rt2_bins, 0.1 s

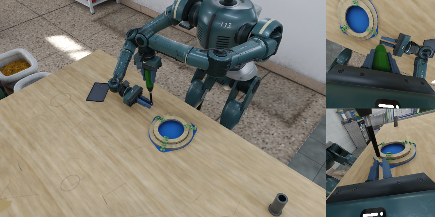R 438 -108 825, -26 94 -22, 96 26 0, 12. L 437 -96 993, 0 0 -100, 26 -96 0, 33. Base. Camera 1043 619 1759, -48 -51 -72, -70 71 -3

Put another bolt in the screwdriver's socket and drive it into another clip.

0 128 128 128 128 128 128 229 128 128 130 128 128 128 255 128 128 128
